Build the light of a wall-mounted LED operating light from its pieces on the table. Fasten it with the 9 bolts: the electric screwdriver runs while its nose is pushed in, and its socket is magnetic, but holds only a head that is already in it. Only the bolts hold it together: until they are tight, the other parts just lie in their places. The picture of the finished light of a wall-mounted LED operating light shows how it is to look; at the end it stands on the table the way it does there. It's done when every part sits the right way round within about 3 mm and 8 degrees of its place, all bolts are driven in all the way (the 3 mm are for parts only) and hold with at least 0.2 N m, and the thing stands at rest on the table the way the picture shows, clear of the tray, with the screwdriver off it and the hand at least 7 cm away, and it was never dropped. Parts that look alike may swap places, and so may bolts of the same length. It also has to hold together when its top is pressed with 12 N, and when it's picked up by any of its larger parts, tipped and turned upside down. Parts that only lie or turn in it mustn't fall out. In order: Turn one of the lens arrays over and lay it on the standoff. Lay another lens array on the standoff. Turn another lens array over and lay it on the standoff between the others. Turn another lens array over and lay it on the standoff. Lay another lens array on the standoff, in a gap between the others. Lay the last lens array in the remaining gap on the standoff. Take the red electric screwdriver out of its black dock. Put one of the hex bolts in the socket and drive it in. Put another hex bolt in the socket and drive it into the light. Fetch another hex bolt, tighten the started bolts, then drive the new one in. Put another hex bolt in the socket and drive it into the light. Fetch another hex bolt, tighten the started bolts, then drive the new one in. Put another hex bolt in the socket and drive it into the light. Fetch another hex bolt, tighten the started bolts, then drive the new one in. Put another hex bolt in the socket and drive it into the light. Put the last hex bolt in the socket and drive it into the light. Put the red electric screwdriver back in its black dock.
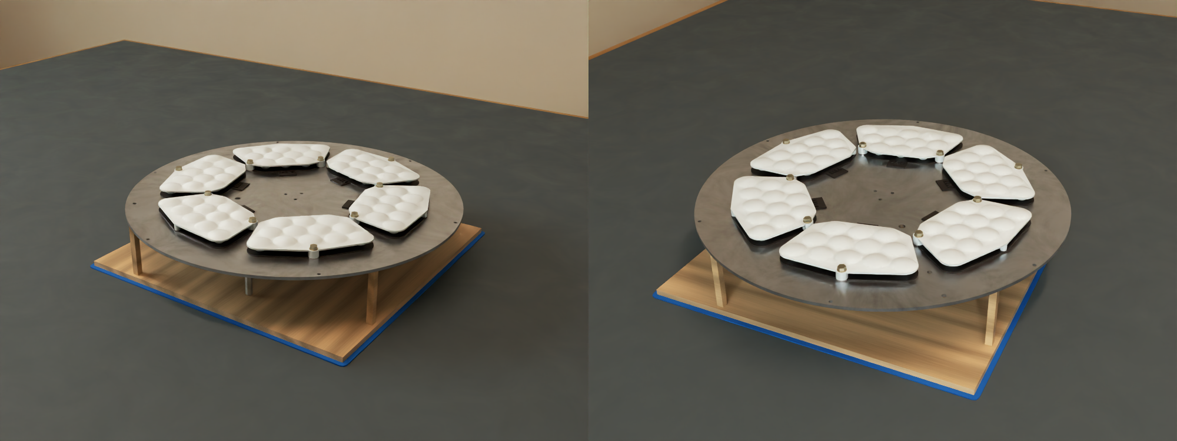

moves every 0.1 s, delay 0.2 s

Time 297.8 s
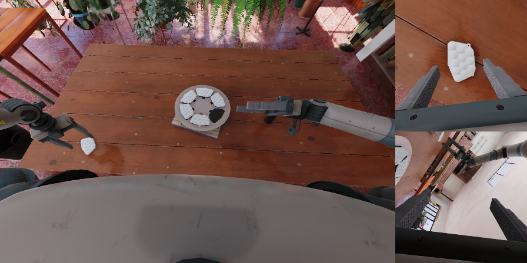C564 R540605329400499505498413450120e659572267 L355661316500600500581500559088e333545250

L500518498
L500519498
L501518499
L501515499
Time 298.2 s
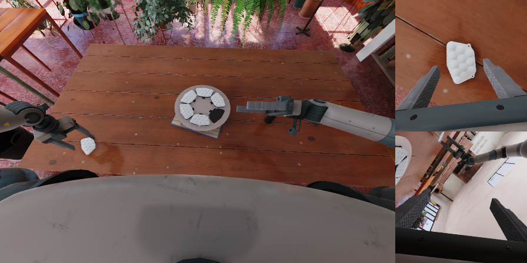C564 R540605329400499505498413450120e659572267 L355664316500600500581500559088e333546252

L500512499
L500508498
L500505499
L500502499
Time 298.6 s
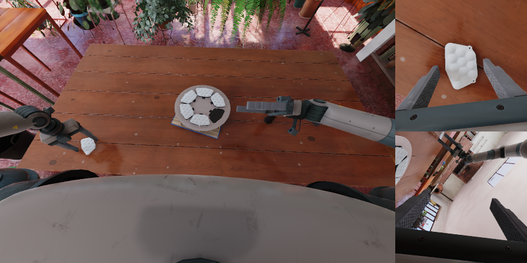C564 R540605329400499505498413450120e659572267 L355671316500600500581500559088e333549254

hold
hold
L500499499501500500460
L501499499501500500460
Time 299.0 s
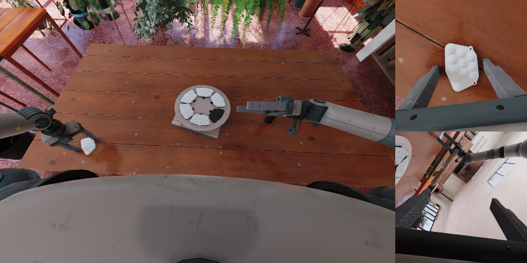C564 R540605329400499505498413450120e659572267 L355672316500600500581500559088e334549255

L501499499500500500460
L501499499500500500490
L500499500500500500490
L500499500500500500490
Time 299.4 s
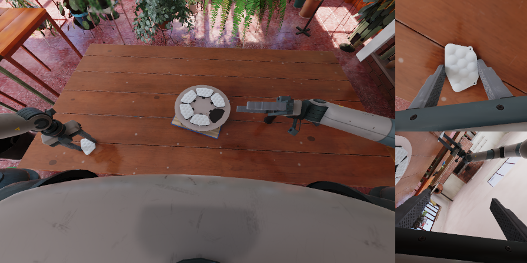C564 R540605329400499505498413450120e659572267 L355672316500600501581499559064e333549254

L500499499
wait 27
R503500499 L501496499
R507500498 L501492499
R516500498 L502484499
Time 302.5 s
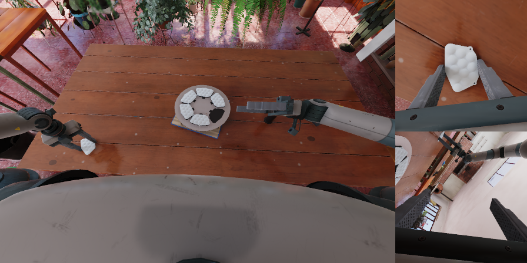C564 R540605329400499505498413450120e659572267 L355672316501600500581499559064e333549254

R525499497 L505476500500499500500
R532499497 L513470502500496500500
R535498497 L523468504500492501500
R530498497 L538470508500488501500
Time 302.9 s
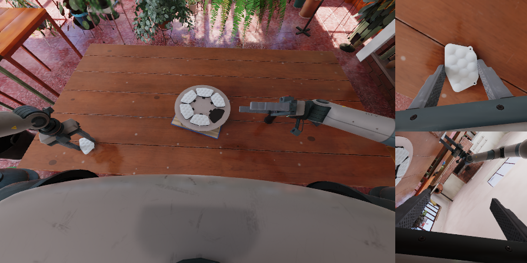C564 R544605329400499505498413450120e660571265 L356668316500600500581499559064e333548253

R522499499 L551474512500484500500
R512500499 L560477514500482500500
R506500500 L563477515500480500500
L565477515500480500500e507518536
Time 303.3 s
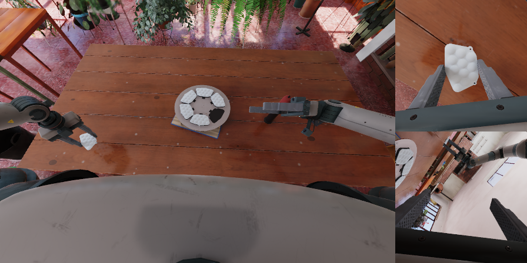C564 R553605329400500505498413450120e662567261 L364660318500600500575500566064e333547254

L565478515500480500500
L565479515501480499500e512518546
L565481515501480499500
L566482515501479500500
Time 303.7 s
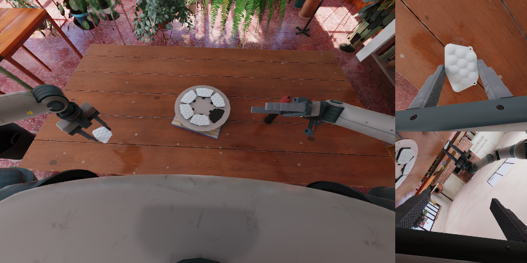C564 R555606329400499505498413450120e662567260 L387652323499600500556500583064e335553264

L567484514500479500500
L567488514500479500500
L566490514500479500500
L567491514500479499500
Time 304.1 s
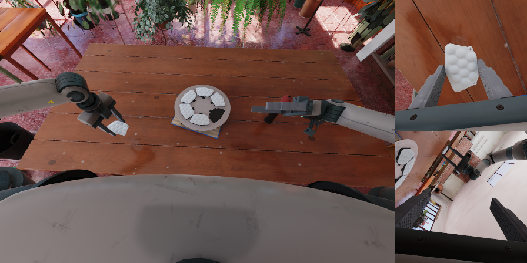C564 R555605329400499505498413450120e662567260 L406646328499600501538499592064e341559281

L567492513501479499500
L568492513501479499500e548521559
L568492513501479500500
L567492513501479500500
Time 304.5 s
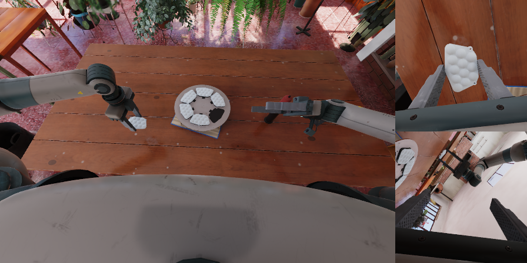C564 R555605328400499505498413450120e662567260 L430642333499600500512500599064e352567300

L566492513501479500500
L566493513501479499500
L566494512501479499500
L567497513501479499500
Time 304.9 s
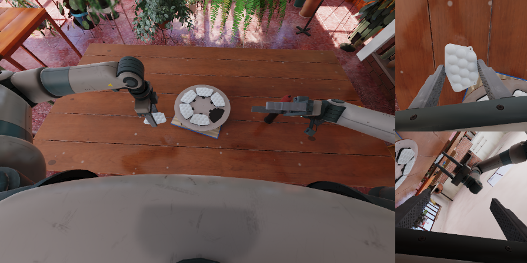C564 R555604328400499505498413450120e662567260 L452640338499600501488499599064e370573319

L567500515501479500500e567512534
L568504516501479500500
L568507516501479499500
L568509514501479499500
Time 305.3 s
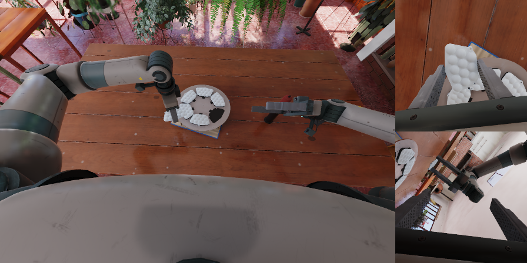C564 R555605328400499505498413450120e662567260 L474639342499600501465499594064e390579332

L567509514501479499500
L567508515501479499500
L567508516502479499500
L562510514502481499500
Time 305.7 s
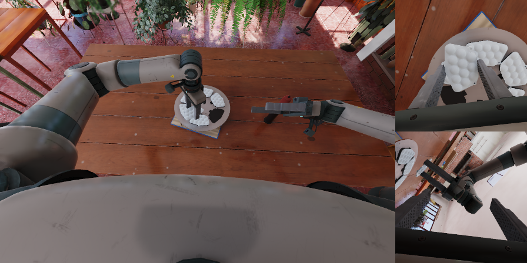C564 R555605328400499505498413450120e661567260 L496642348499600500444499583064e413583339

L554514512502483499500
L540519509501487499500
L526523506501491499500
L513521503
